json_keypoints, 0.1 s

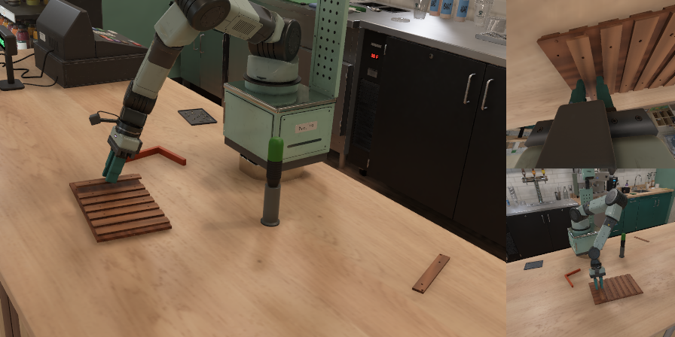R 467 -88 44, 38 -6 -92, 15 99 0, 23. Camera 1018 1282 736, -54 -73 -41, -82 57 6
{"arm": {"points": [421.1, -80.6, 154.4, 463.4, -108.8, 43.6, 470.0, -66.2, 43.7]}}

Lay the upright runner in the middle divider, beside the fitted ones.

{"arm": {"points": [421.1, -80.7, 151.1, 464.4, -102.5, 40.3, 469.0, -72.6, 40.4]}}
